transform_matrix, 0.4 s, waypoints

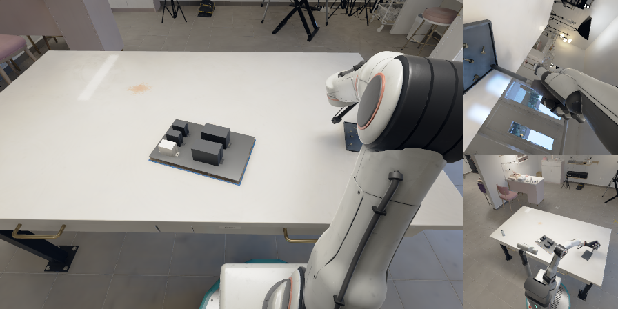R 609 -424 146, -29 -92 -26, 95 -31 2, 0, tips 93 135 113, 30 49 104, 8 46 83, -16 49 84, -40 55 68. Base. Head 0 50. Camera 18 156 592, 64 0 -77, 0 -100 0
matrix: 0.104 0.950 -0.294 0.609 0.244 -0.311 -0.919 -0.424 -0.964 0.024 -0.264 0.146; gripper: 0.000; thumb: 0.093 0.135 0.113; index: 0.030 0.049 0.104; middle: 0.008 0.046 0.083; ring: -0.016 0.049 0.084; little: -0.040 0.055 0.068
base: 0.000 0.000 0.000
head: 0.000 0.874

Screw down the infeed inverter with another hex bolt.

matrix: 0.103 0.954 -0.282 0.612 0.244 -0.299 -0.923 -0.432 -0.964 0.026 -0.263 0.147; thumb: 0.091 0.136 0.114; index: 0.030 0.050 0.099; middle: 0.008 0.049 0.081; ring: -0.017 0.051 0.081; little: -0.040 0.055 0.069
